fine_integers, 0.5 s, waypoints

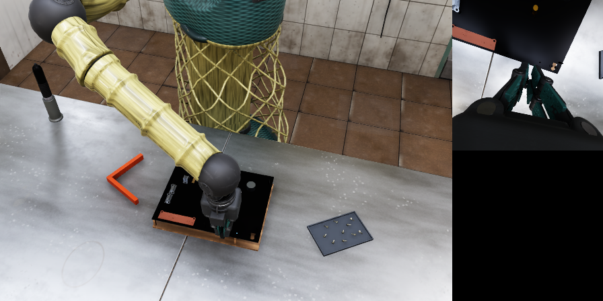R 783 -390 877, -13 10 -99, 59 81 0, 9. Base. Camera 1325 -623 1762, -63 28 -73, 41 91 0
78291,-38963,87726,-9298,-28394,-764,865,0,0,0

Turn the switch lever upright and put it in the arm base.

81725,-31215,87687,-7913,-28806,-570,0,4,0,-378
